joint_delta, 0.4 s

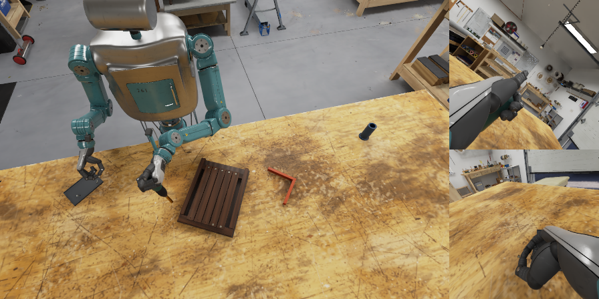R joints -2 12 5 137 7 -81 85, 452 -264 83, 50 53 -68, 50 -82 -28, 0, tips 18 39 106, 19 51 108, 6 44 69. L joints 50 10 -43 98 -12 -38 123, 645 -39 308, 49 -87 -5, -87 -48 -14, 0, tips 65 -95 80, 22 -33 67, 5 -29 64. Torso joints 254. Base. Camera 965 223 961, -54 6 -84, 14 99 -3

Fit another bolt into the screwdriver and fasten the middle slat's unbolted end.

R464499513461631686459500t500501499i501498499m500500500 L515491474531556488493500t500499500i501497495m500494494 T501
